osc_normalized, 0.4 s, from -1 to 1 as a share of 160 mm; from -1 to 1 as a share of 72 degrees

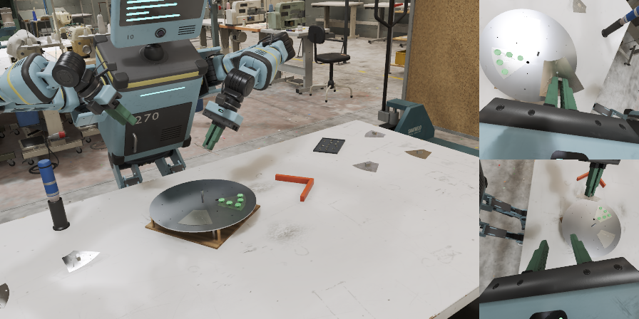R 425 -215 287, 1 61 -79, 95 24 20, 44. L 527 -13 190, 1 -59 -80, -91 -34 24, 7. Base. Camera 1600 -548 645, -79 47 -39, 53 84 -6

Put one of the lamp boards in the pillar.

[-0.280, -0.460, -0.002, -0.317, 0.068, -0.147, 0.41, -0.001, -0.056, -0.317, 0.369, 0.010, 0.026, 1.00, 0.000, 0.000, 0.000]
